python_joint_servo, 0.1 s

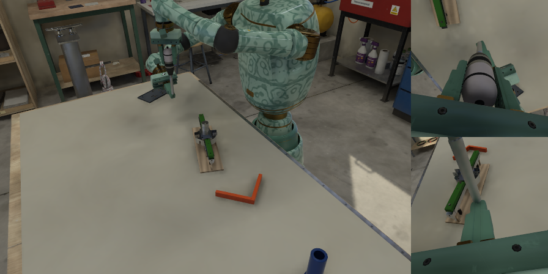R joints 66 42 -65 94 -72 58 -83, 523 -50 152, 0 93 -37, 100 0 0, 0. L joints 113 -1 -77 66 -135 134 71, 522 -39 310, 0 0 -100, 78 -62 0, 36. Torso joints 254. Base. Camera 908 1126 779, -34 -75 -57, -90 44 -5
right.servo_j([1.149, 0.729, -1.128, 1.632, -1.256, 1.005, -1.444])
right.gripper.move(0.000)
left.servo_j([1.964, -0.014, -1.352, 1.161, -2.350, 2.341, 1.243])
left.gripper.move(0.036)
torso.move(0.254)
base.move(0.000, 0.000, 0.000)

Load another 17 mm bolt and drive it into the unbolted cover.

right.servo_j([1.148, 0.730, -1.127, 1.633, -1.255, 1.006, -1.446])
left.servo_j([1.965, -0.013, -1.351, 1.163, -2.351, 2.341, 1.243])
left.gripper.move(0.001)
